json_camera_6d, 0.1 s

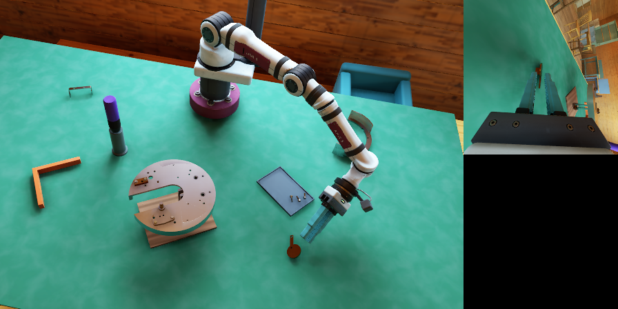R 200 214 1139, -63 78 -4, -60 -52 -61, 16. Camera 1042, 7 -63 -77
{"arm": {"position": [0.200, 0.214, 1.139], "rotation": [0.498, 0.358, -0.790, -0.599, -0.517, -0.612], "gripper": 0.016}}

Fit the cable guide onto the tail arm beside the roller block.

{"arm": {"position": [0.202, 0.220, 1.138], "rotation": [0.577, 0.320, -0.752, -0.524, -0.561, -0.641], "gripper": 0.016}}
